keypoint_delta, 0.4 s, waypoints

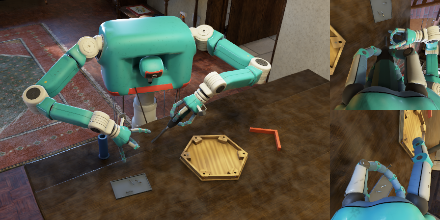R -78 1006 1141, 68 71 20, 43 -16 -89, 0, tips 0 -5 110, 75 0 122, 0 5 110, -85 0 117. L 81 879 1164, -67 71 -19, -34 -53 -78, 26, tips 0 20 121, 19 0 122, 0 -20 122, -20 0 122. Base. Camera 1104, 2 58 81, 100 -4 0

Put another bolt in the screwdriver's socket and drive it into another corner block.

R540496489500500501500500501t500503498i500500500m500492494r500500500 L500499500506508512496492489t500472482i460497467m500542463r541497465 B500500500
